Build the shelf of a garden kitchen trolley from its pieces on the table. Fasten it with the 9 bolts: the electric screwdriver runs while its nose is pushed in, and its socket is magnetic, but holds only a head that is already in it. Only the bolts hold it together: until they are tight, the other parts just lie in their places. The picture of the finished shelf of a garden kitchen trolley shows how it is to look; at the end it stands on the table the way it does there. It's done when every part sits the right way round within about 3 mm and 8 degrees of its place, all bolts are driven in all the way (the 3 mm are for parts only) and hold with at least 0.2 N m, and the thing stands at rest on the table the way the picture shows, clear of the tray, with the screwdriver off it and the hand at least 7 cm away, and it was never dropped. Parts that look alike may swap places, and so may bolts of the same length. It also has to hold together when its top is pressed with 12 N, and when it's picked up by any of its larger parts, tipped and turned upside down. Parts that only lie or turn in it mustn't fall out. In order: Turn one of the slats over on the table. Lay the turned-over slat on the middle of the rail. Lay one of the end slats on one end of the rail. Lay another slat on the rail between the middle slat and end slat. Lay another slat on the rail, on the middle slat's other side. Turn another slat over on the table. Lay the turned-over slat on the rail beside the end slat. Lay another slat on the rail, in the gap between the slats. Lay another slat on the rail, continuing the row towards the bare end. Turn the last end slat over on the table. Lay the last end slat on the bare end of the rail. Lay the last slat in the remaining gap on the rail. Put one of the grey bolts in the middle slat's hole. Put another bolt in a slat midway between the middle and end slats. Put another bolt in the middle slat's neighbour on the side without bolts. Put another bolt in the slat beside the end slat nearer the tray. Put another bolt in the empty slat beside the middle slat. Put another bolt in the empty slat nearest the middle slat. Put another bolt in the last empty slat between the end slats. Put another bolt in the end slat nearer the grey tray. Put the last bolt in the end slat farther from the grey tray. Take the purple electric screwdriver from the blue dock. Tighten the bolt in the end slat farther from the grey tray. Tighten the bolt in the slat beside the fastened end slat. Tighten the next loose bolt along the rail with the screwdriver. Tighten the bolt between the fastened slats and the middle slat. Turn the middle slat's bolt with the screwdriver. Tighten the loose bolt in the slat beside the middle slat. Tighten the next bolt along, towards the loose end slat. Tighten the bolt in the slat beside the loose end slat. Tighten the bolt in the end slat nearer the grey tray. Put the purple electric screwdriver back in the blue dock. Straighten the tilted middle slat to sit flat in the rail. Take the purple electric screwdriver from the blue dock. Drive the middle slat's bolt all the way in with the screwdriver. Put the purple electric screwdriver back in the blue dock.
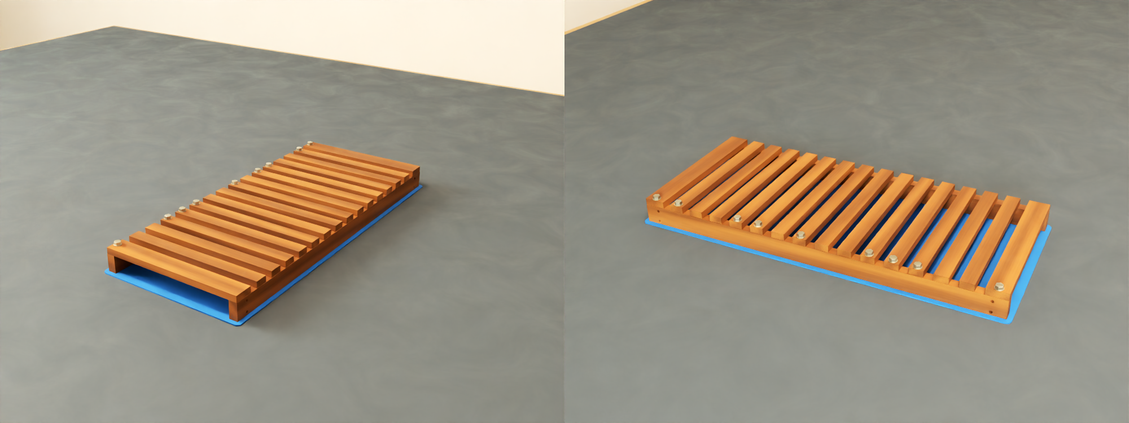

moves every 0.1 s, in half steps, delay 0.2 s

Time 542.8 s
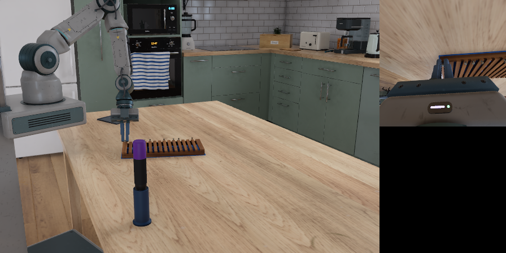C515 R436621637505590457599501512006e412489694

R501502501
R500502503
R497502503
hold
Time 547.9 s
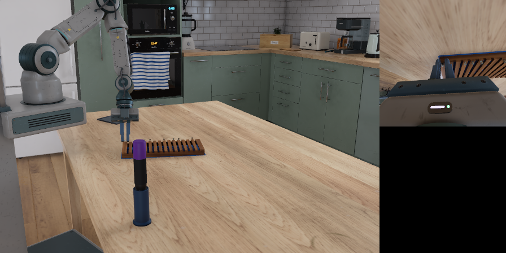C515 R436621637505590457599500512010e412490695

R500472506507498501500
R505466515511496503500
R511464532524492504500
R517466549537488508500
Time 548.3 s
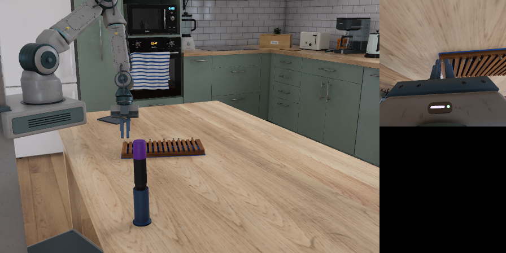C515 R436616639505592461599501514010e410483690

R524470559547484512500
R527476570553480514500e534446342
R529478580556476514500
R523478586556474517504e539490369
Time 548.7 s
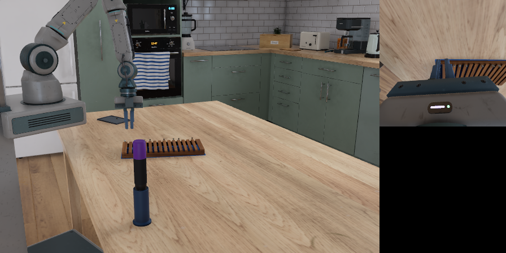C515 R441610651501600492597501525010e415468663

R518478591554470521500
R511482596552464524500
R500488596546460524497
R488492594540456524500
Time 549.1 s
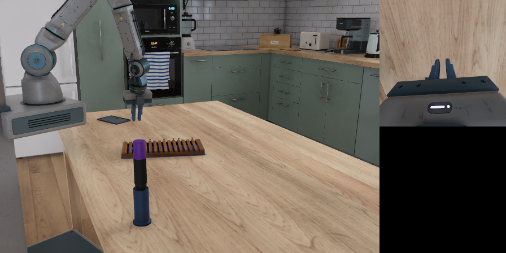C515 R445606670485595527589501546014e423469641

R478498590535450525500
R472500584527446523500
R464502576520444522500
R456504566513442521500
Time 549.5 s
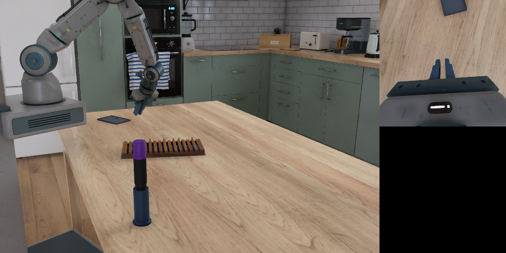C515 R441605689457582539567500575011e433479642

R452506559509440517500
R452508556505438513500
R452510556503438508500
R455512556502438507500
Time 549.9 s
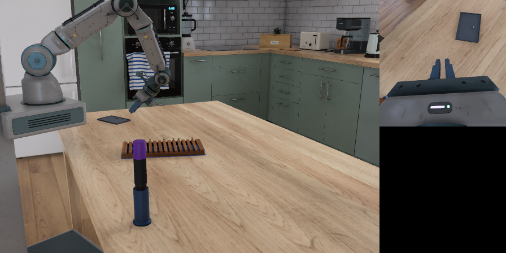C515 R432606702434572520528500596011e437490656

R459514555502436504500
R462516555500436500500
R463516559500436500500
R466516565500436500500
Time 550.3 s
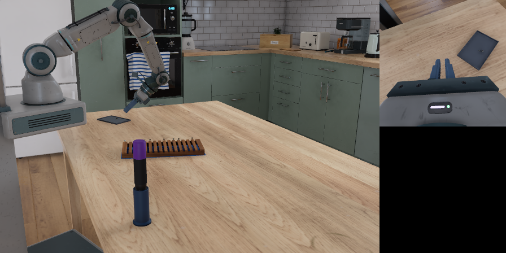C515 R422609714430570487482499598011e434499675

R469518576500438500500
R471518586500438500500
R474518591500438500500
R477518594500440500500
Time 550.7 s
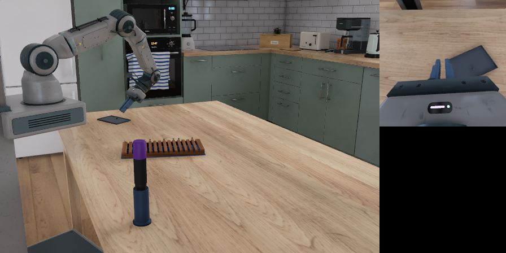C515 R416612730443570457439499580011e425512696

R480520594501442499500
R481524587501444499500
R483524570500454500500
R487522548500468500500
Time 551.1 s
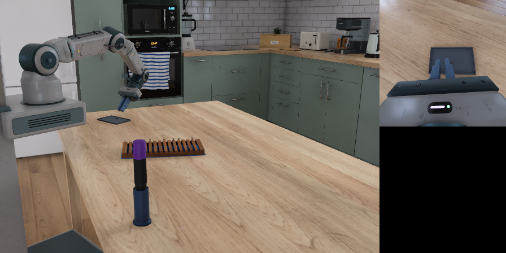C515 R411616750466570437412499547011e408531714

R495516526500482500500
R502512510
R503506503501498499500
hold
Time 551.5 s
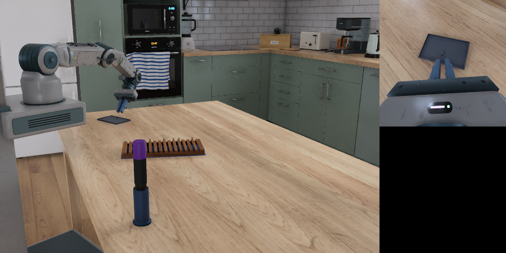C515 R409620756476570432405499532011e399545719

hold
hold
hold
hold
hold
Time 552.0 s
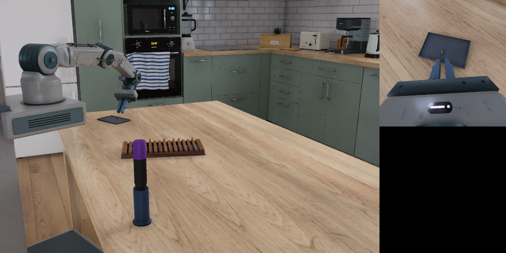C515 R409620757477570433405500532011e399544719

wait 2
R500502497
R498502490500498500500
R494504480499496501500
R489508468499494501500
R488512461500492500500
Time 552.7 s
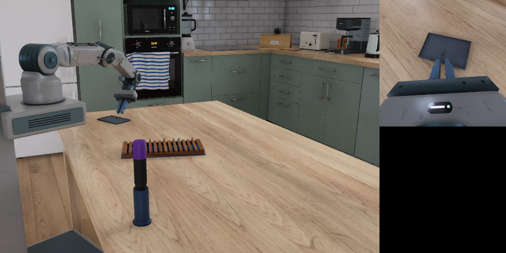C515 R409621755478570432405499531011e400541718

R489512462500492500500
R491512472501494501500
R495514485
R500512494
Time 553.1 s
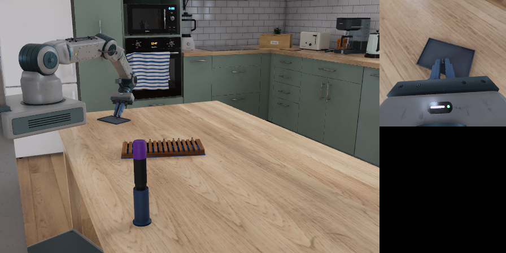C515 R406624747481570431403499526011e402533717

hold
R500504500
hold
hold
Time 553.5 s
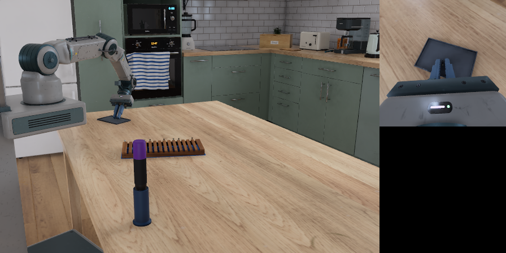C515 R406625746481570431403499526011e403533717

hold
hold
hold
R500502500500500500489
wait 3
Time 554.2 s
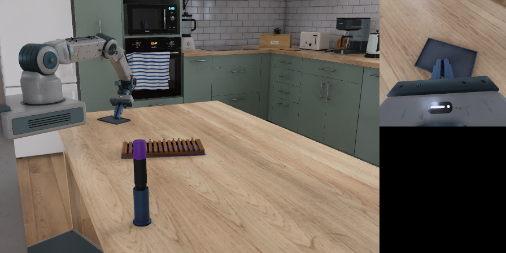C515 R406625746481570431403499526006e403533717

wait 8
R500496500
R501486499
R507474493501504499500
R515466484504512498500e529456478
R529460472508524497500
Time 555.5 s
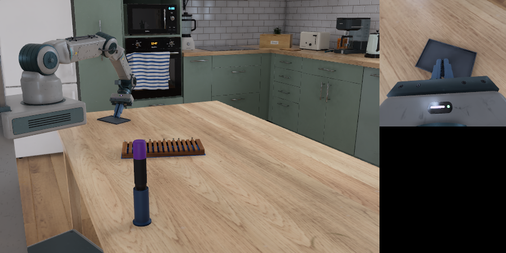C515 R406623746481570432404499526006e403530716

R543460458513536495500
R555464445517546494500
R563472433518552492500
R569476430517556488500
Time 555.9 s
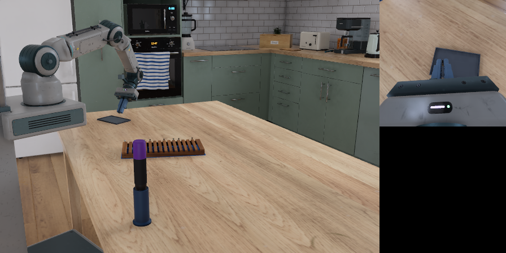C515 R415615738468577444413499549006e415514705

R572476433517558485500
R569476436517560483500
R569476433515560481500e532428409
R568480432511560480500
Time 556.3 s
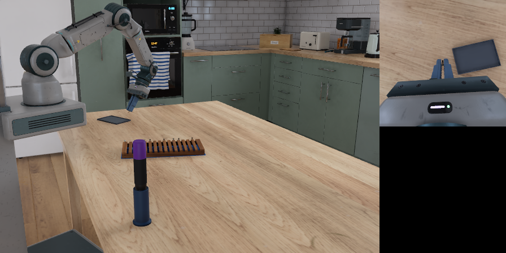C515 R430610723459586471440499580006e425497686

R569482433509560479500
R569486433507560479500
R569488433505560477500
R569492433502560477500
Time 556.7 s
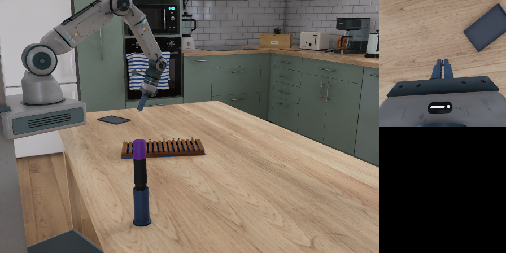C515 R445606709465594494481499598006e428484669

R569494433499558477500
R568498432495558476500
R569502430492560476500
R569506430491560478500
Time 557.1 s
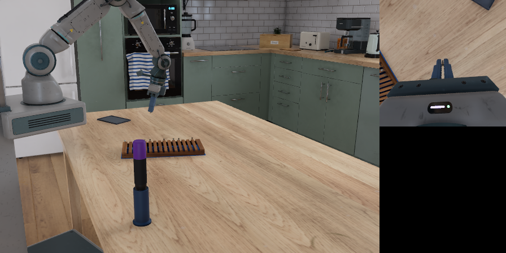C515 R459605694482598506524499597006e426478661

R573508429490558479500
R577510427488556480500
R579512426485556481500
R577514424483554483500
